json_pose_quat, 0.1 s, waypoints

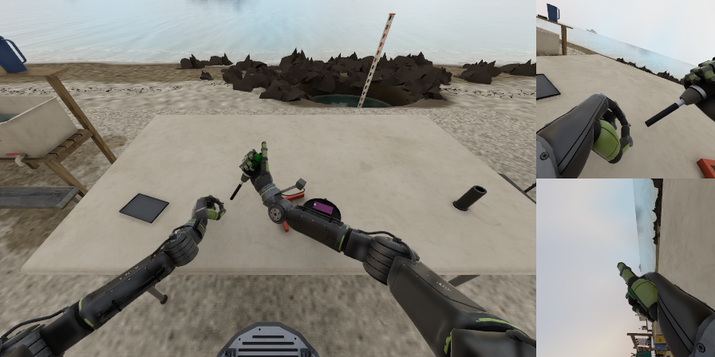R 584 82 229, 18 69 70, 97 -2 -23, 0, tips 67 94 80, 22 47 83, 5 36 71, -11 35 70, -28 43 74. L 510 161 48, 58 -59 -57, -77 -63 -13, 0, tips 18 -41 105, 19 -53 107, 7 -45 63, -10 -43 56, -22 -42 51. Base. Head 0 45. Camera 104 1 592, 71 0 -71, 0 -100 0
{"right": {"position": [0.584, 0.082, 0.229], "rotation": [0.675, -0.341, -0.182, -0.628], "gripper": 0.000, "thumb": [0.067, 0.094, 0.080], "index": [0.022, 0.047, 0.083], "middle": [0.005, 0.036, 0.071], "ring": [-0.011, 0.035, 0.070], "little": [-0.028, 0.043, 0.074]}, "left": {"position": [0.510, 0.161, 0.048], "rotation": [0.144, 0.787, -0.406, 0.442], "gripper": 0.000, "thumb": [0.018, -0.041, 0.105], "index": [0.019, -0.053, 0.107], "middle": [0.007, -0.045, 0.063], "ring": [-0.010, -0.043, 0.056], "little": [-0.022, -0.042, 0.051]}, "base": [0.000, 0.000, 0.000], "head": [0.001, 0.786]}

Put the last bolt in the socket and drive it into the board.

{"right": {"position": [0.580, 0.090, 0.220], "rotation": [0.675, -0.343, -0.182, -0.628], "thumb": [0.064, 0.096, 0.080], "index": [0.022, 0.048, 0.082], "middle": [0.005, 0.037, 0.068], "ring": [-0.011, 0.036, 0.067], "little": [-0.028, 0.043, 0.072]}, "left": {"position": [0.510, 0.145, 0.043], "rotation": [0.137, 0.788, -0.377, 0.468], "thumb": [0.019, -0.044, 0.103], "index": [0.020, -0.049, 0.104], "ring": [-0.010, -0.041, 0.057], "little": [-0.021, -0.042, 0.051]}, "head": [0.004, 0.787]}
